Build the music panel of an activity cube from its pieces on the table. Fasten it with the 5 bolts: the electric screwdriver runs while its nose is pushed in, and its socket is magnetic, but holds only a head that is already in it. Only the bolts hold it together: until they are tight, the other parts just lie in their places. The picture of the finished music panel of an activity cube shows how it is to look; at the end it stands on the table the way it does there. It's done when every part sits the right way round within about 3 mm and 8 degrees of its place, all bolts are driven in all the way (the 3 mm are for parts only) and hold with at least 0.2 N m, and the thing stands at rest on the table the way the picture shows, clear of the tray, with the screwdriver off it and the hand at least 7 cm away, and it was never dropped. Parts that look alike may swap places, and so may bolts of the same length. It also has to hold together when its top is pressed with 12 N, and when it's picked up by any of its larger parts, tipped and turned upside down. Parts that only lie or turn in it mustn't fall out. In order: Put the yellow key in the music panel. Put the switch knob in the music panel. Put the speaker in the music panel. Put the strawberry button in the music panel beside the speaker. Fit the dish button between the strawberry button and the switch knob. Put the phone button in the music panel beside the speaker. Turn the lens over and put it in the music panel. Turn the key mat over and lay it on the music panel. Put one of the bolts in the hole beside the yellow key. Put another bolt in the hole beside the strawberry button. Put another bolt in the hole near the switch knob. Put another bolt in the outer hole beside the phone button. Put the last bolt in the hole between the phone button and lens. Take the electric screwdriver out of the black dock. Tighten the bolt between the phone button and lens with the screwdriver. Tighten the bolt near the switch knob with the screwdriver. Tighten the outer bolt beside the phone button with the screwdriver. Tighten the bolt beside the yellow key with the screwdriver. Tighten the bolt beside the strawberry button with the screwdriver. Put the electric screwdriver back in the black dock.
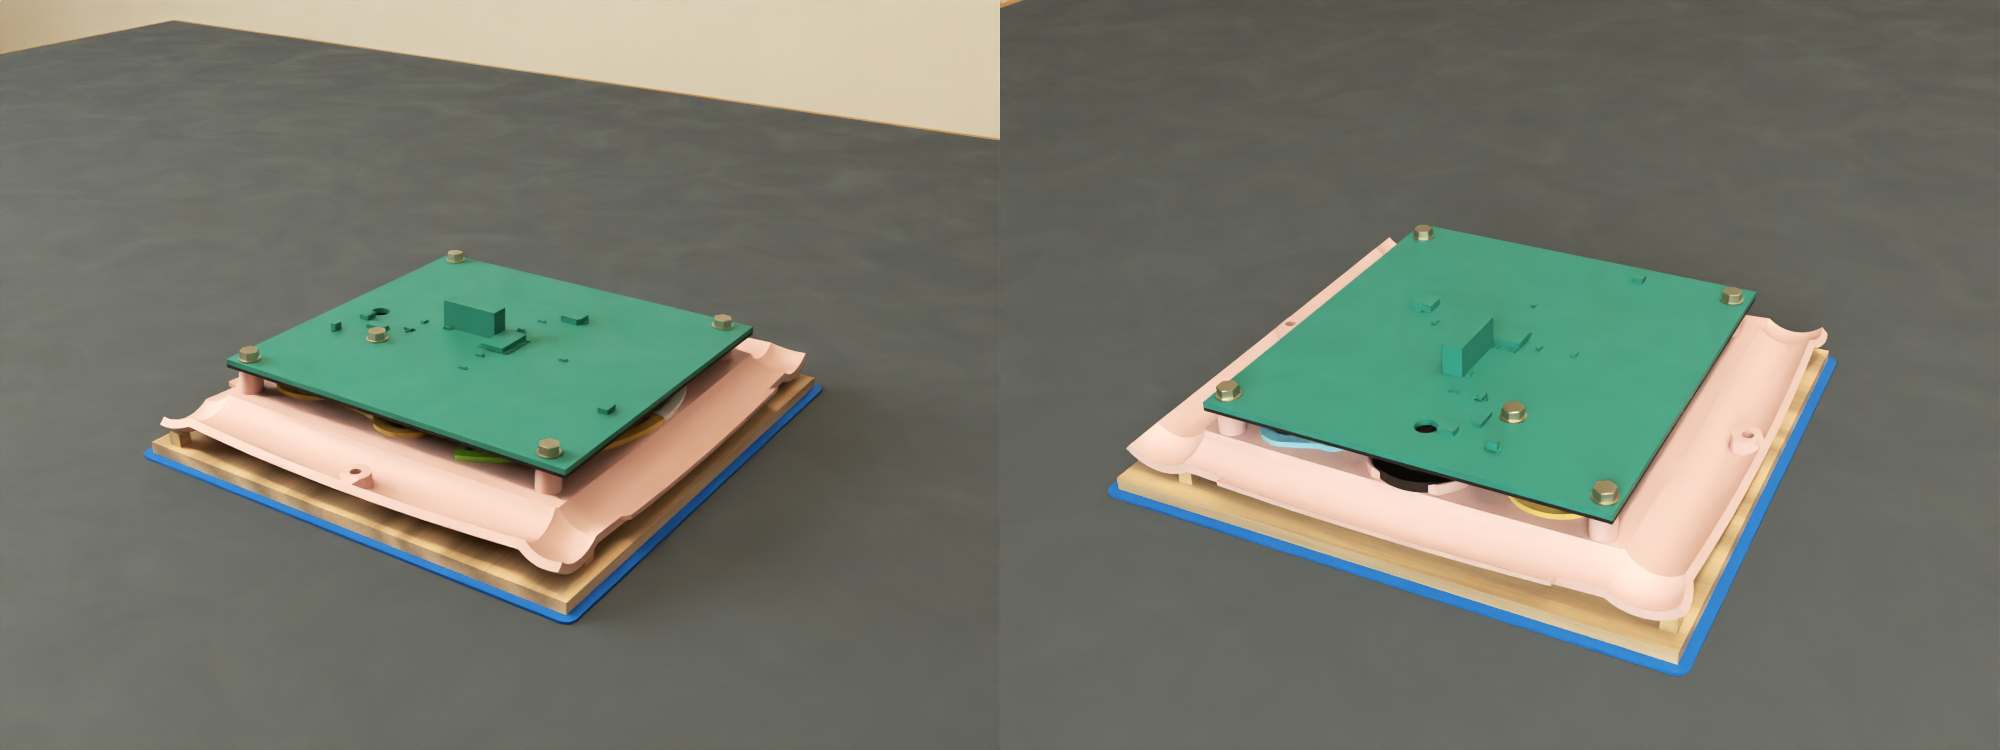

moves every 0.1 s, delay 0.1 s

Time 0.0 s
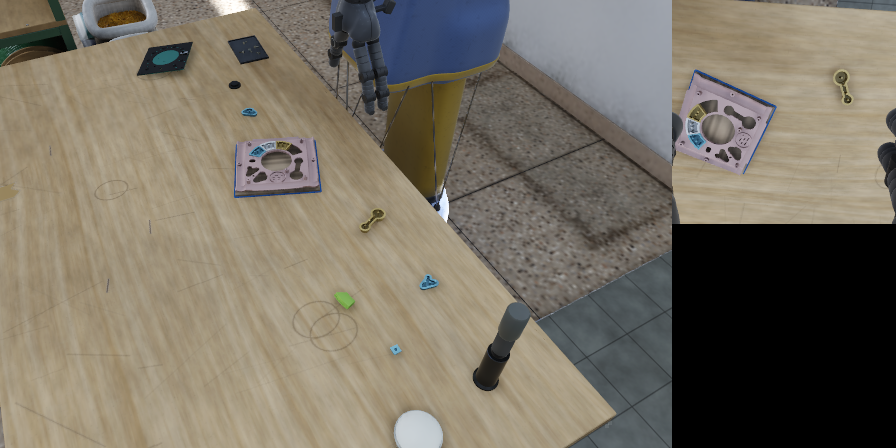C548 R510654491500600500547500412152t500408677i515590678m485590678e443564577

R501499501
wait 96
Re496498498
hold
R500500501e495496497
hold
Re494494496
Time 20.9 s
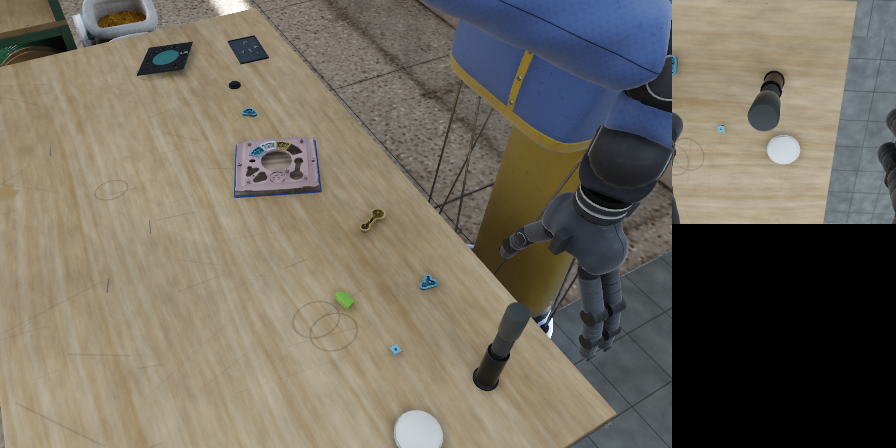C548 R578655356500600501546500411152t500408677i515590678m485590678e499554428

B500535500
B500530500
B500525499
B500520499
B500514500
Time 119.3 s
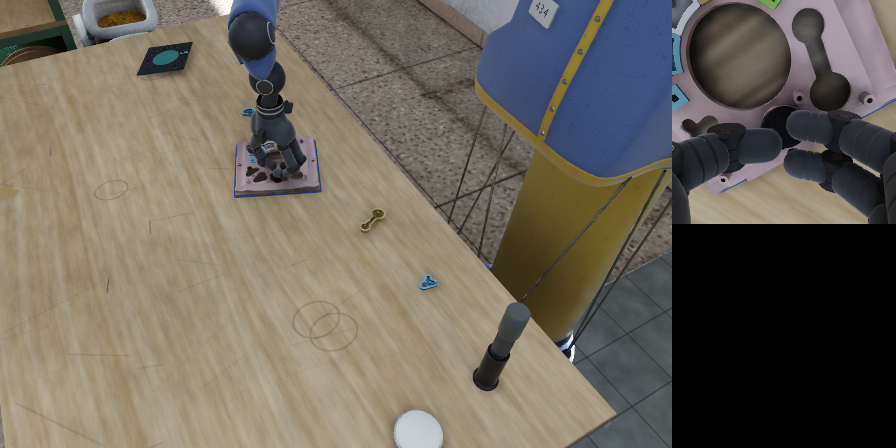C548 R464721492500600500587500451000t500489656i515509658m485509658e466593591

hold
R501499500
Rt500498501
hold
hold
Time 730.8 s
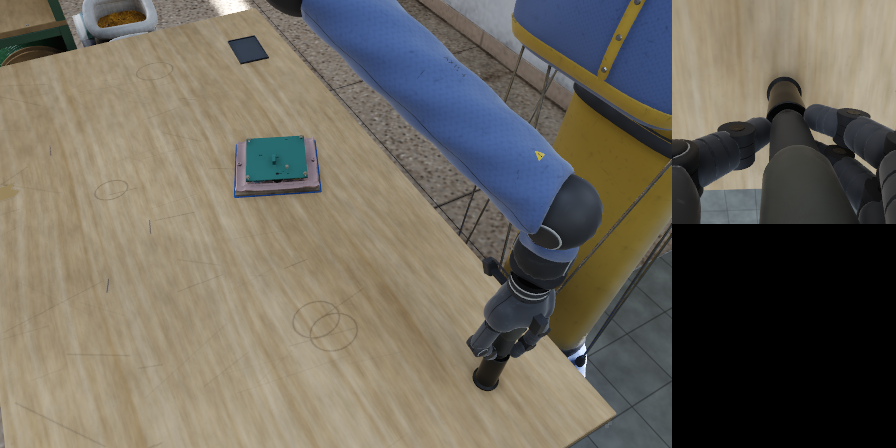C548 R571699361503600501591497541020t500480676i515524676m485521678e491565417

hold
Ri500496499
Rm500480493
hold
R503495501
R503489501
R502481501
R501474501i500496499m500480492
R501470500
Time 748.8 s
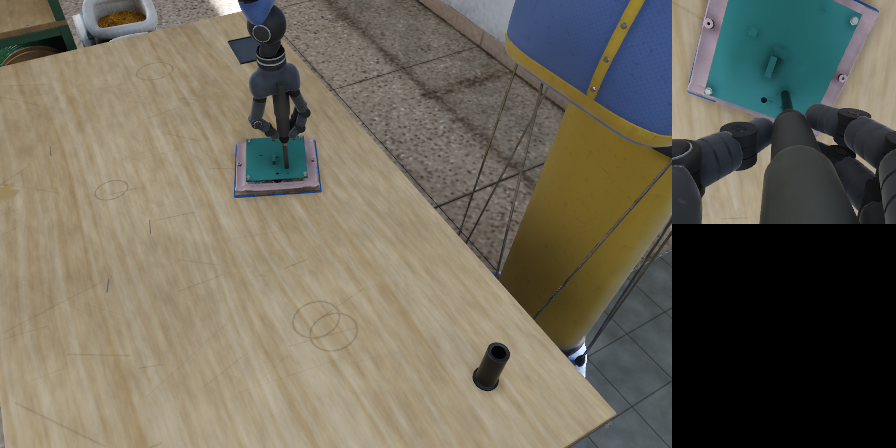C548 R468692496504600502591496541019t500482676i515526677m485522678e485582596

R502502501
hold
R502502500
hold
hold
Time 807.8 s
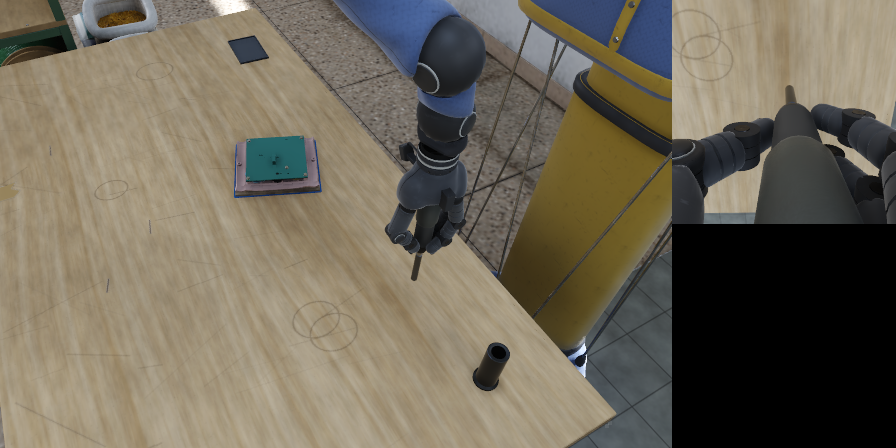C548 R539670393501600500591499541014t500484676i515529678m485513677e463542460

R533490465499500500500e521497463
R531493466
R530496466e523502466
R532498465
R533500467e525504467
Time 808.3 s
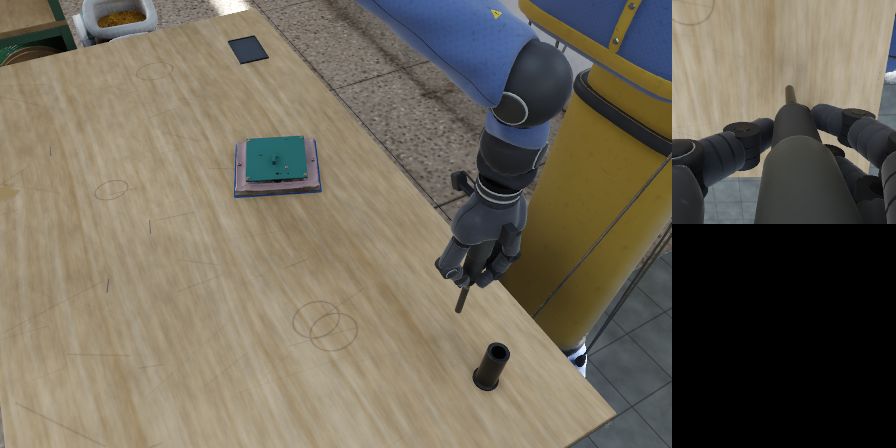C548 R556667374501600499591500541014t500484676i515529678m485513677e475541436

R531499471
R525498476
R520498483
R514499489
hold
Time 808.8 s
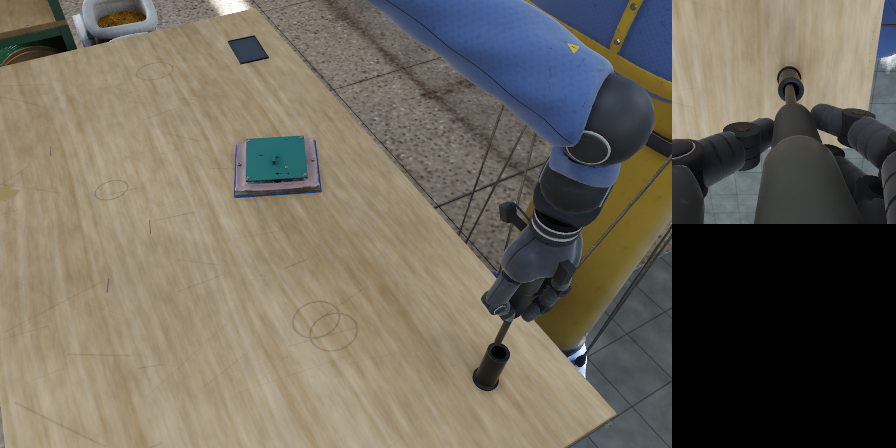C548 R570668360501600499591500541014t500484676i515529678m485513676e487544420

R502498500
hold
hold
R501498500
hold
R501495500
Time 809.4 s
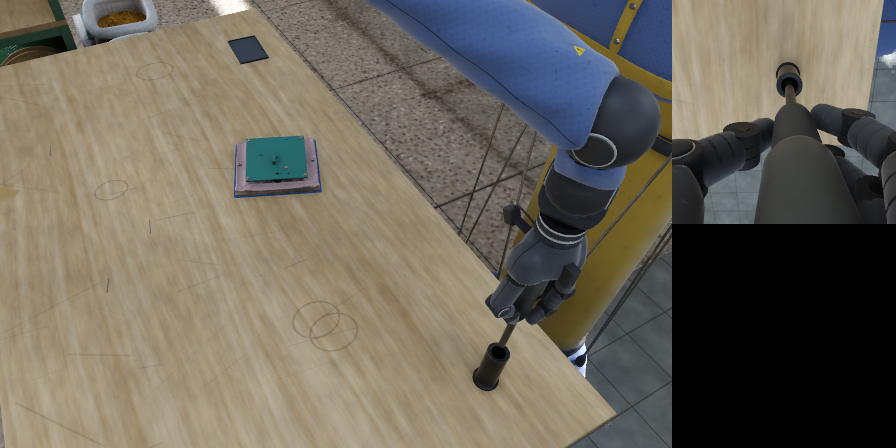C548 R570668360501600499591500541014t500484676i515529678m485513676e488544418

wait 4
Rm500487494
hold
hold
hold
R501502500
R501509500
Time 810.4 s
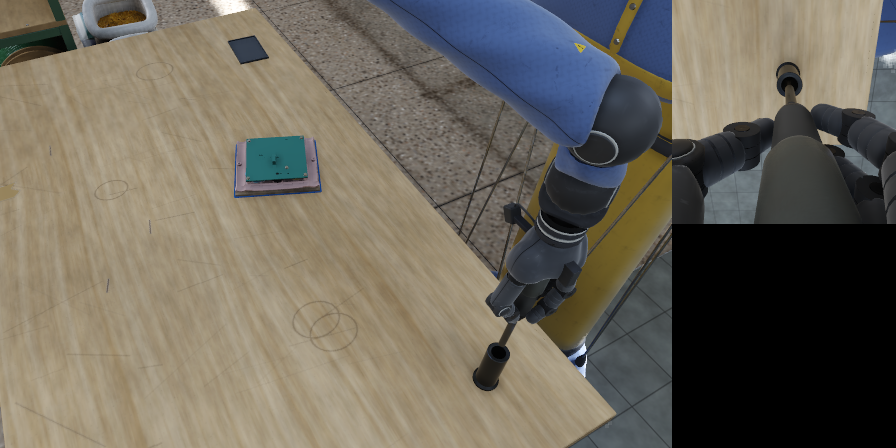C548 R570667360501600499591500541014t500484676i515529678m485513676e488544418

R501513500
R502513500
R502511500
R502511501
R502513501
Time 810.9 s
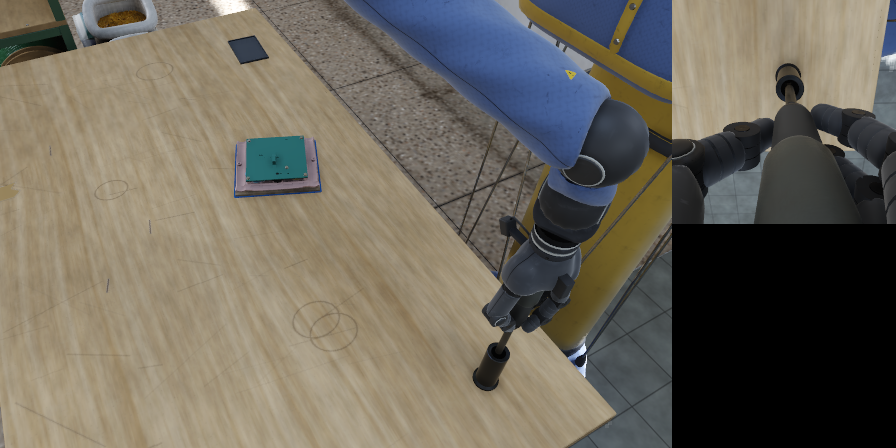C548 R570674360501600499591500541014t500484676i515529678m485513676e489549418

R502515499
R501516499
R501516500
R502516500
R503516500
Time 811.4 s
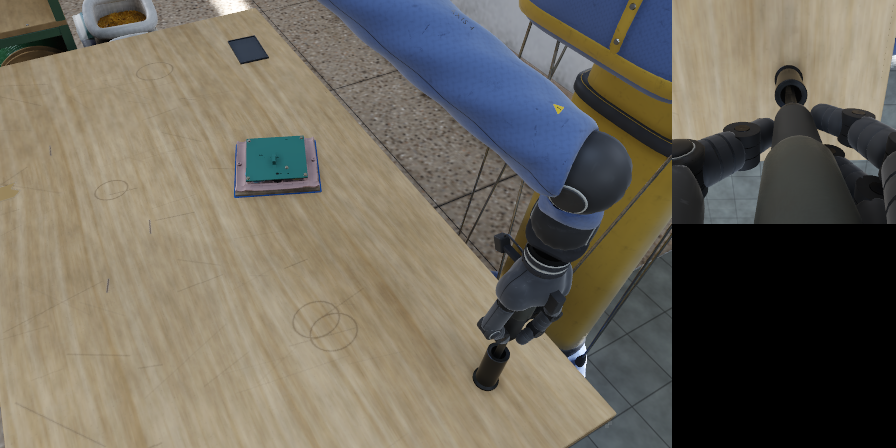C548 R571684360501600499591500541014t500484676i515529678m485513676e490556418

R502514500499500500500
R501512502e500508502
R500508502
hold
Rt500519492
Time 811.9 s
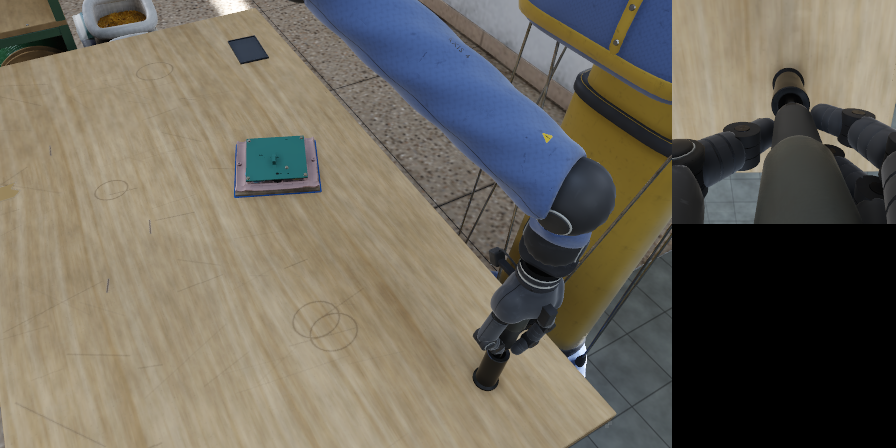C548 R571692360501600499591500541014t500484676i515529678m485513676e491561418

hold
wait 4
R501499500
R501501500
R501502500
R501503500
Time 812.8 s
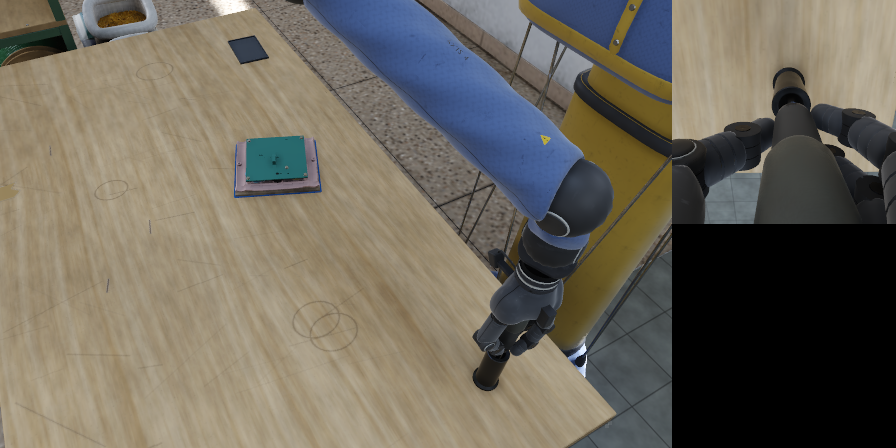C548 R571693360501600498591500541013t500485676i515529678m485513676e491562418

R501503500
R501503500
R501503500
R502503500
R502503500
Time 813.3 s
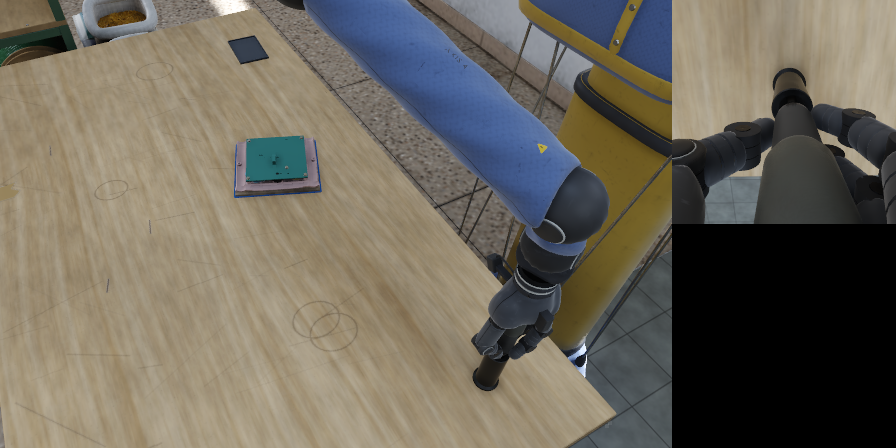C548 R571696359501600498591500541013t500485676i515529678m485513676e492563418

R501503500
R501502501
R501502501
R501503500
R501503500
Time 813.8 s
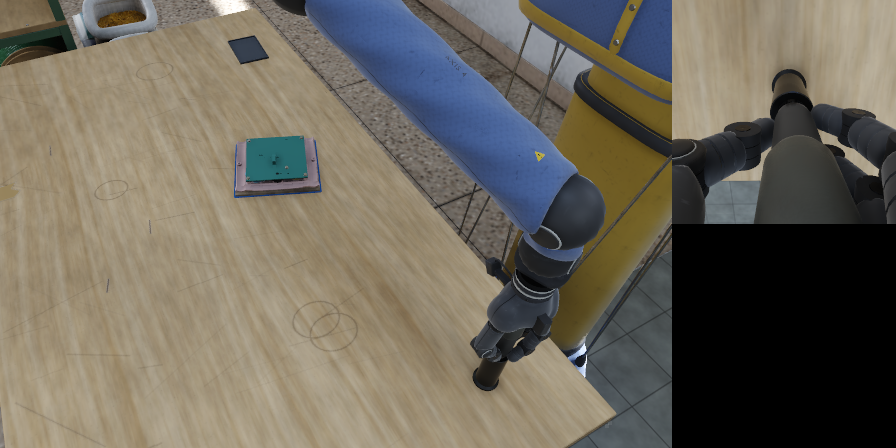C548 R571698360501600498591500541013t500485676i515529678m485513676e492565418

hold
R502496500
hold
hold
hold
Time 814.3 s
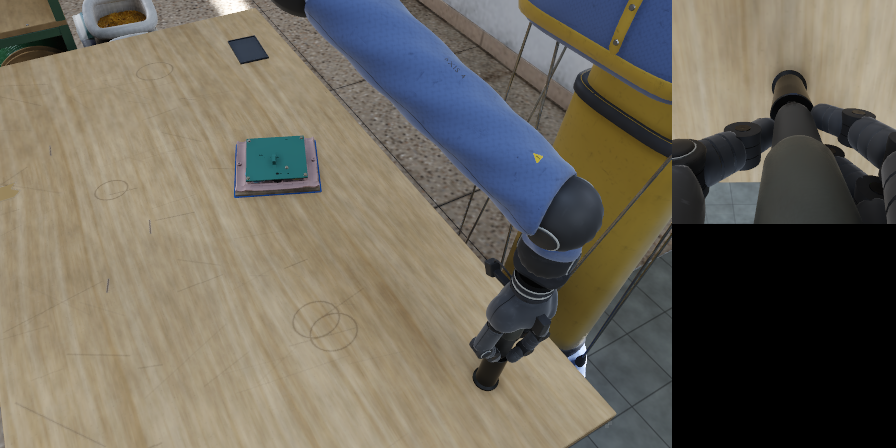C548 R571699360501600498591500541013t500485676i515529678m485513676e492566419

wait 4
Rt500518492i500485496m500488495
R502499499t500509496i500493498m500494497
Rt500499500i500500501m500501500
Rt500498500i500502500m500502500
Rt500498500i500503500m500503500
Rt500497500i500504500m500504500
Rt500488500i500509500m500513501
Rt500478500i500516500m500521501
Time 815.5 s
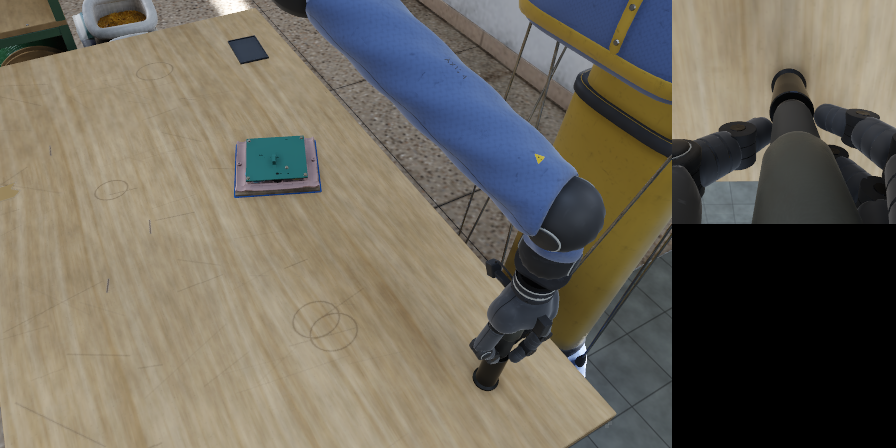C548 R571699359501600498591500541022t500480676i515533678m485517677e492566418

Rt500478500i500517500m500523501
Ri500510500m500517501
Ri500502500
Ri500497500
Ri500494500
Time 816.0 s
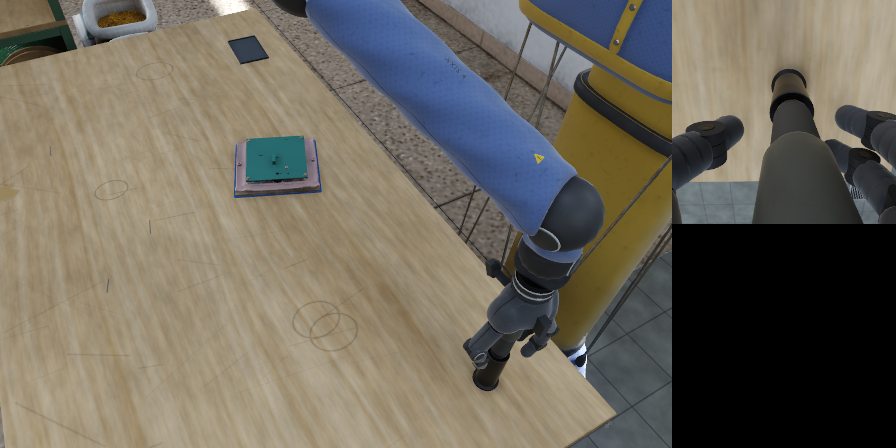C548 R571699359501600498591500541066t500457677i515549678m485541678e492566418

R501494500i500494500
R501487500t500499500i500497500m500501500
R501479501
R501472501m500501500
R500466500t500499500m500502500
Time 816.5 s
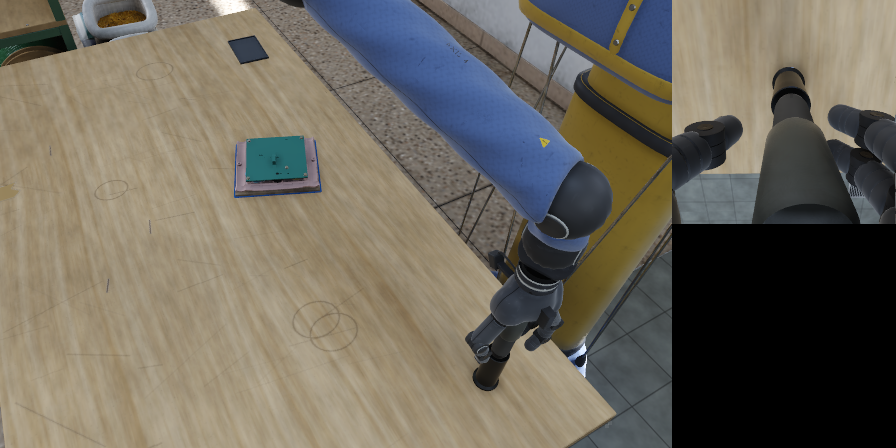C548 R571692360501600498591500541065t500456676i515544678m485543678e491562419

R499463500m500501500
R500462501t500498500i500501500m500502500
R501464501t500499500m500501500e495474501
R501465501t500498500i500502500m500502500
R500469501t500499500e497472500
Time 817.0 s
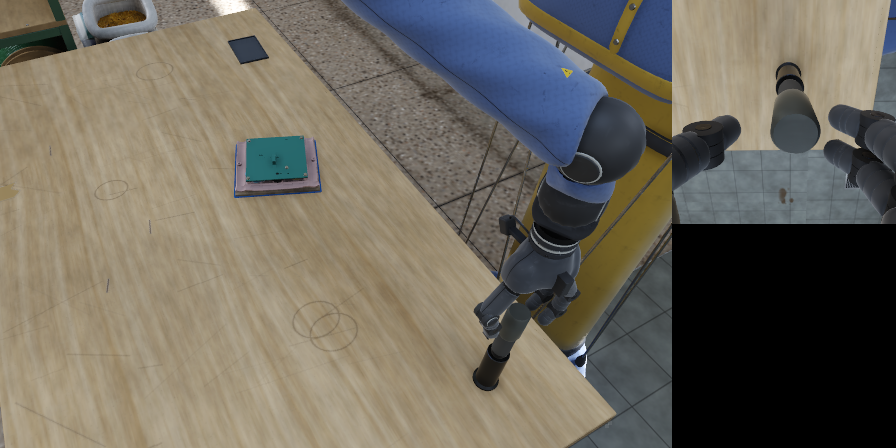C548 R570672360501600498591500541067t500454676i515544678m485544678e488549419

R500474500m500501500e500464496
R501479499e502467496
R502486499
hold
hold
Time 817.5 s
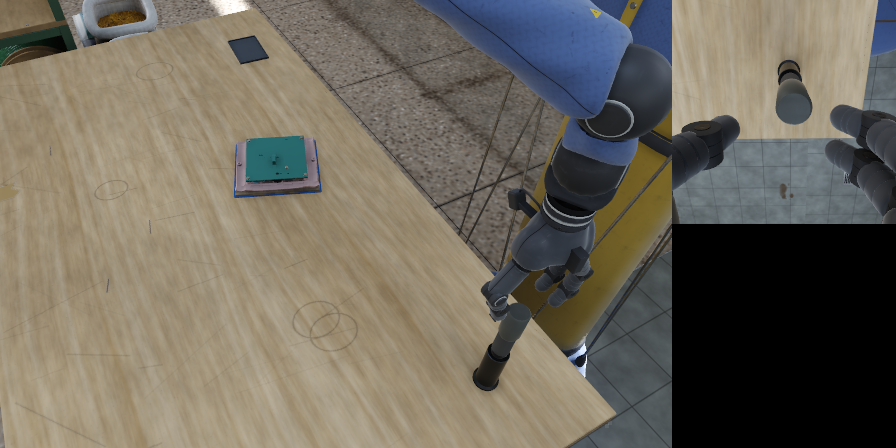C548 R570660360501600498591500541069t500454676i515545678m485545678e488533418

hold
hold
hold
hold
hold
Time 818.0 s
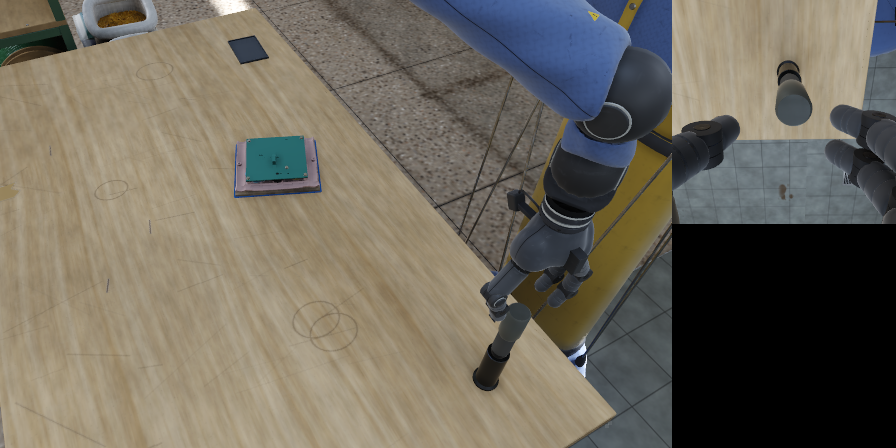C548 R570661360501600498591500541069t500454676i515545678m485545678e488534418

hold
hold
hold
hold
hold
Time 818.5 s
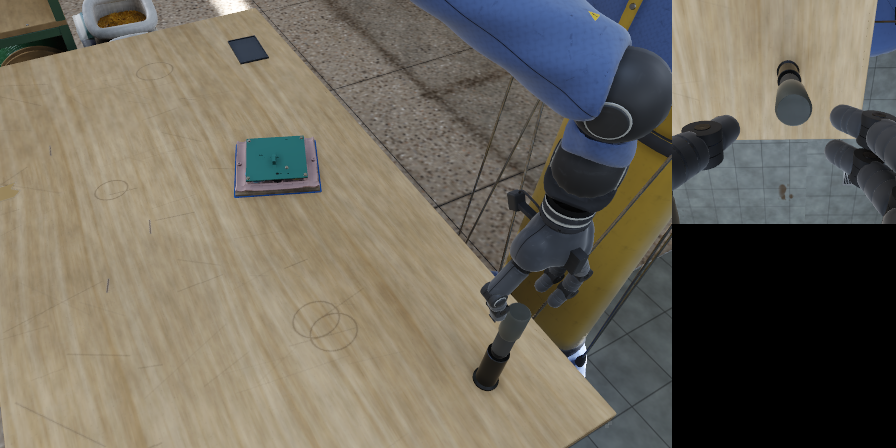C548 R570661360501600498591500541069t500454676i515545678m485545678e488534418

done
